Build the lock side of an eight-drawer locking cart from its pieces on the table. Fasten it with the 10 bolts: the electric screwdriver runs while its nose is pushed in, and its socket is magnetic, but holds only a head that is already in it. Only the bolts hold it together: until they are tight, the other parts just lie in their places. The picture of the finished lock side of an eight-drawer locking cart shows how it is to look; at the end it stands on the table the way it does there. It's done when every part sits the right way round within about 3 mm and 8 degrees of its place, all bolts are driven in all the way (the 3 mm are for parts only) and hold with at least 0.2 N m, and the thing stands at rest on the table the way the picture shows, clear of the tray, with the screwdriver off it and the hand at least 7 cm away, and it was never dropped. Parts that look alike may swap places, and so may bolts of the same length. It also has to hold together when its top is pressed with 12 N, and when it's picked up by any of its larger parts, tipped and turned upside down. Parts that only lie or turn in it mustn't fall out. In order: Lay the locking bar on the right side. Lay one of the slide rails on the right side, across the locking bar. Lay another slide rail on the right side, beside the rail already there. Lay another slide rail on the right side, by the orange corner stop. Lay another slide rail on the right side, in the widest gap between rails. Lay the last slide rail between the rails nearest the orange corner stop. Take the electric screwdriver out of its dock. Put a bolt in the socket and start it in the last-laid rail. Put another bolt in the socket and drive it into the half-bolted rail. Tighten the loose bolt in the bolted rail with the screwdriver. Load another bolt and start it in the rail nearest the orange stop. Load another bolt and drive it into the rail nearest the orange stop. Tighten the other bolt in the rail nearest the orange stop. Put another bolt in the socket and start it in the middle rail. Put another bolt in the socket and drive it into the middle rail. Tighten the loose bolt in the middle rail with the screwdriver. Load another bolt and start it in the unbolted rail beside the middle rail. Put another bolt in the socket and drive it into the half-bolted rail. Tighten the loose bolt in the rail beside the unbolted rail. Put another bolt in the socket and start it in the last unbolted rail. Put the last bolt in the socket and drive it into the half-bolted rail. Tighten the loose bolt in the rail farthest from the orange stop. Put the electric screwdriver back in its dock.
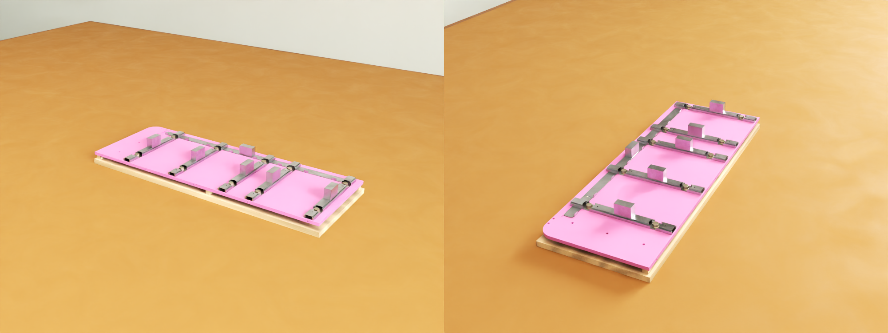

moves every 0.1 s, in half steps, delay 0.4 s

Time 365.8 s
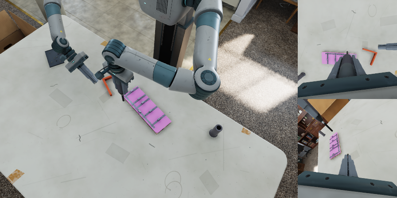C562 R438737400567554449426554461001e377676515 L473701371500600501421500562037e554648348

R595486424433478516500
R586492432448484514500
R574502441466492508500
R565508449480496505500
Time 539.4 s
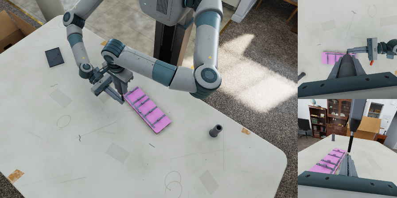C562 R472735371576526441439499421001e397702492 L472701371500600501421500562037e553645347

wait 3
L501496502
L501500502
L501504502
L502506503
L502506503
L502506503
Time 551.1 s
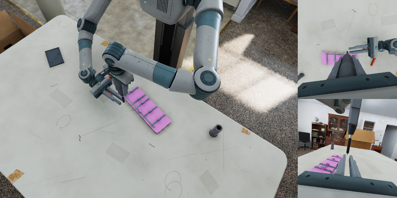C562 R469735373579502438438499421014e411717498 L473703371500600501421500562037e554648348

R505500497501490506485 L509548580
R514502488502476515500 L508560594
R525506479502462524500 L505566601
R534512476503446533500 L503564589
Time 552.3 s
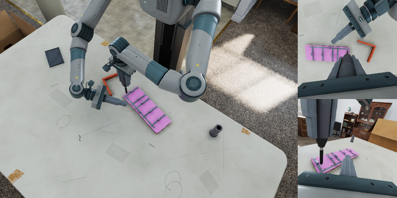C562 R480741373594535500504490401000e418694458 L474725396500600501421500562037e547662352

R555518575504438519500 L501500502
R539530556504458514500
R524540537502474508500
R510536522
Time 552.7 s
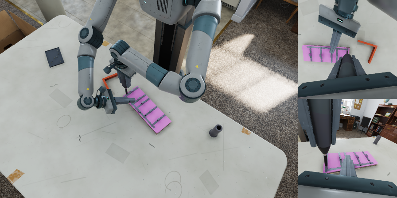C562 R490743383578548540548496412000e437683439 L475727396500600501421500562037e547664352

hold
hold
hold
hold
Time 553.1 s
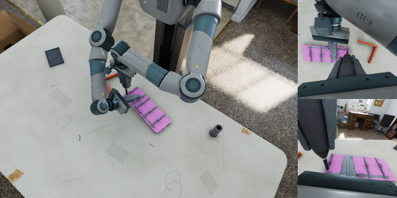C562 R494749388569550552561500420000e452682433 L474727396500600501421500562037e547664352

hold
hold
hold
hold
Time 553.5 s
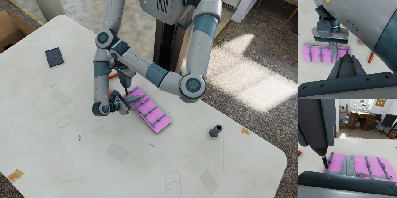C562 R494750388569551552561500421000e455682432 L474727396500600501421500562037e547664352

R501496509
hold
hold
hold
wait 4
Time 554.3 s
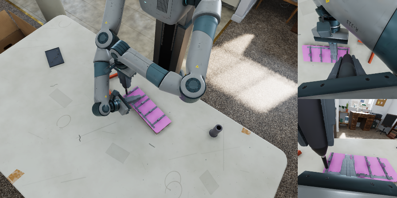C562 R494750388568551552561500421000e455682432 L475727396500600501421500562037e547664352

hold
hold
hold
hold
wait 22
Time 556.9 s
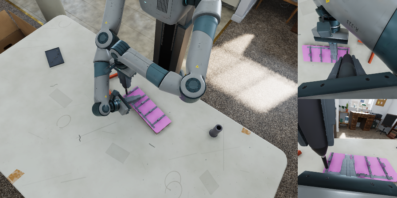C562 R494750388568551552561500421000e455682432 L475727396500600501421500562037e547664352

hold
hold
hold
hold
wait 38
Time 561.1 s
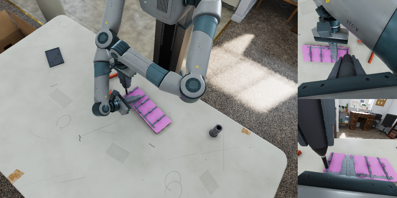C562 R494750388568551552561500421000e455682432 L475727396500600501421500562037e547664352

hold
hold
hold
hold
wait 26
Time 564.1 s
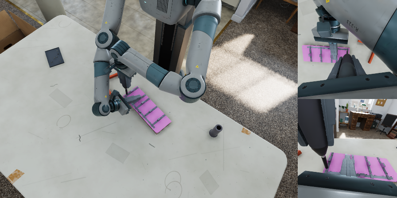C562 R494750388568551552561500421000e455682432 L475727396500600501421500562037e547664352

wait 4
R500494507500502500500
R492494502500508500500
R479490496498520501500
R460484486498536501500
R440478479498552501500
R424476477500564500500
R417478483500570500500e335522618 L500494504
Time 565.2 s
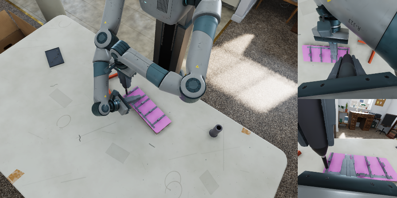C562 R493750387571551549557500417000e451683433 L475727396500600501421499562037e547664352

R414482494499574498500
R415486509499574498500
R418488526499576498500
R427490542499578498500
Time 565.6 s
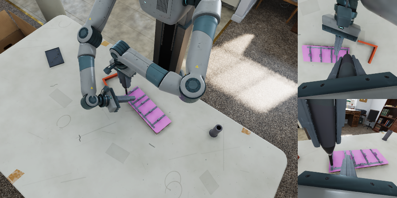C562 R483747384581552527531500405000e424687448 L474727396500600501421500562037e547664352

R441490557500578500500
R457492569500578500500
R471490577499576498500
R483490579498572497500e437476659
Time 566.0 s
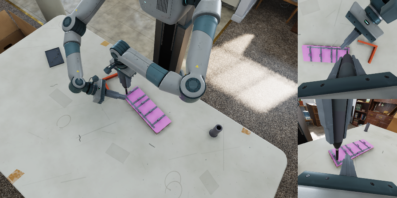C562 R470746386585553492491499400000e400691474 L474727396500600501421499562037e547664352

R498490564498558497500
R507490544498546497500
R514492529498536497500
R518496524498532497500e501510541
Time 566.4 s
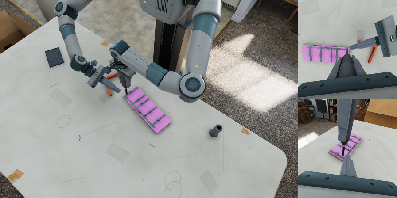C562 R464745398573553457450499413000e387690505 L474727396500600501421500562037e547664352

R530496520498530497500
R540498514499532498500
R545498506499534498500
R545502502500538500500
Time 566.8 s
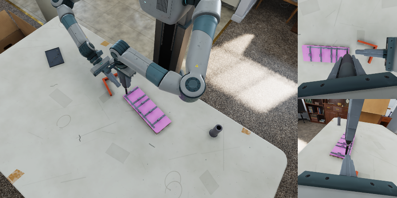C562 R465744404561551439430499429000e382686515 L474727396500600501421500562037e547664352

R550504499498542501500
R555506496498544501500
R552512491497540499500e641628536
R543518487497532499500e632604525
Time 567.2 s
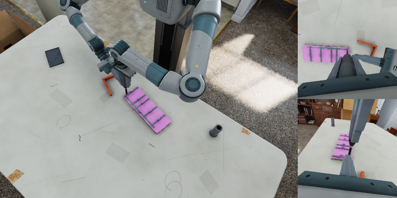C562 R472744406549551429418499442000e392702524 L474727396500600501421500562037e547664352

R528524481e603574515
R520526479
R512522484e547530498
R508514491
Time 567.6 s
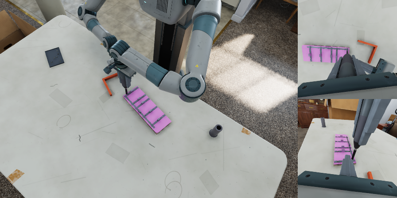C562 R479746404536550421409499459000e413722530 L474727396500600501421500562037e547664352

Re523512503
hold
hold
hold
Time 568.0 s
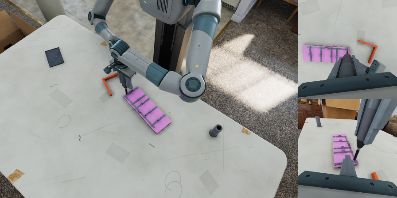C562 R481750401532550419407499462000e423729531 L474727396500600501421500562037e547664352

hold
hold
hold
R501498502
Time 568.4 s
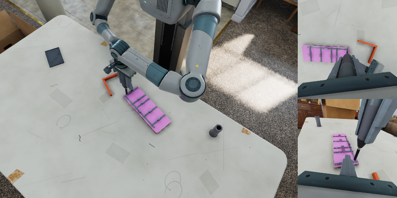C562 R482750401532550419407499462000e424730531 L474727396500600501421500562037e547664352

hold
hold
hold
hold
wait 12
